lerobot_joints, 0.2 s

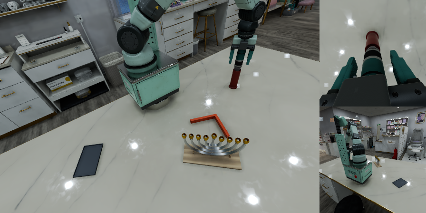R joints -48 45 22 100 -24 40 140, 218 423 925, 0 0 -100, -83 -56 0, 70. Camera 637 -253 1330, -67 29 -68, 51 84 -15
{"j1.pos": -48.5, "j2.pos": 45.0, "j3.pos": 22.2, "j4.pos": 99.6, "j5.pos": -24.3, "j6.pos": 40.3, "j7.pos": 139.9, "grip.pos": 75}

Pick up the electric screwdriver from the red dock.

{"j1.pos": -48.6, "j2.pos": 45.3, "j3.pos": 22.0, "j4.pos": 99.4, "j5.pos": -24.4, "j6.pos": 40.2, "j7.pos": 139.9, "grip.pos": 32}
